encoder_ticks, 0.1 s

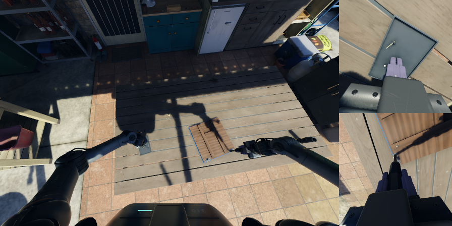R joints 16 83 -62 102 -46 -16 2, 261 -498 191, 0 0 -100, 99 15 0, 29. L joints 28 34 -81 73 -42 -35 -38, 319 216 15, 0 0 -100, -55 84 0, 2. Torso joints 735. Base. Head 0 69. Camera 216 0 1002, 36 0 -93, 0 -100 0
2227,2992,1338,3214,1530,1867,2072,29,2370,2434,1124,2879,1572,1646,1615,2,735,0,0,2048,2049,2830

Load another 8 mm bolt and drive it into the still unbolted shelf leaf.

2227,2990,1338,3216,1531,1865,2074,0,2370,2433,1124,2877,1573,1647,1615,0,735,0,0,2048,2049,2830
